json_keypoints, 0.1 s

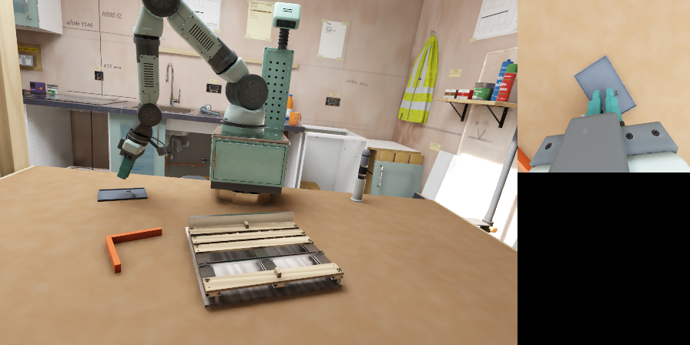R 89 -409 836, 1 -36 -93, -100 -2 0, 11. Camera 1062 -43 1160, -96 8 -27, 5 99 11
{"arm": {"points": [87.6, -365.8, 947.6, 104.1, -409.0, 835.8, 73.0, -409.5, 835.8]}}

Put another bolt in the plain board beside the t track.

{"arm": {"points": [76.4, -338.9, 923.9, 92.1, -405.7, 824.2, 61.0, -405.9, 824.3]}}
